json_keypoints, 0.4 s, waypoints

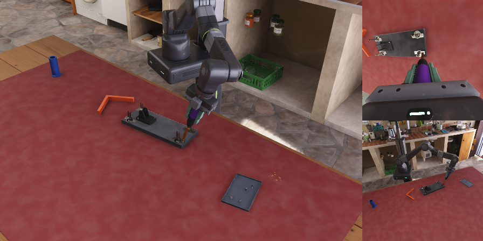R 331 616 155, 15 -29 -94, -41 85 -33, 30. Base. Camera 938 1596 971, -40 -70 -59, -87 50 0
{"arm": {"points": [312.3, 651.7, 268.0, 341.2, 595.2, 163.1, 320.6, 637.6, 146.5]}, "base": [0.0, 0.0, 0.000]}

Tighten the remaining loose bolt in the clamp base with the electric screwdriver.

{"arm": {"points": [311.9, 651.4, 302.2, 334.3, 608.6, 191.9, 325.9, 626.0, 185.3]}}
